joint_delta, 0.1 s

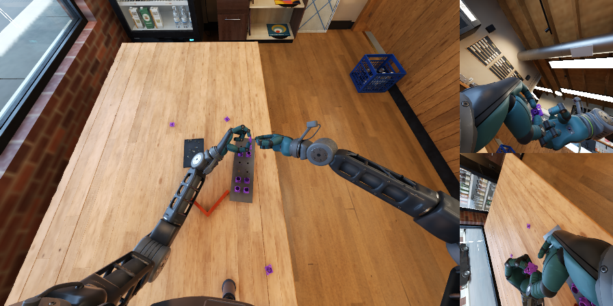R joints 68 56 -88 109 104 -23 96, 518 -47 179, -8 99 -7, 64 0 -77, 20, tips 16 23 106, 17 71 107, 6 43 74, -10 40 66. L joints 5 1 -17 89 129 -42 -58, 522 -38 179, 8 -99 7, -76 -11 -64, 8, tips 18 -30 107, 19 -62 108, 6 -45 63, -10 -43 56. Torso joints 305. Base. Head 7 65. Camera 220 7 687, 42 5 -91, 12 -99 0

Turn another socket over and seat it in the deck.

R517483488498464494521496t500503499i500497499m500500497r500500497 L500500500500500500500492t500497498i501504498m500500501r500500500 B500500500
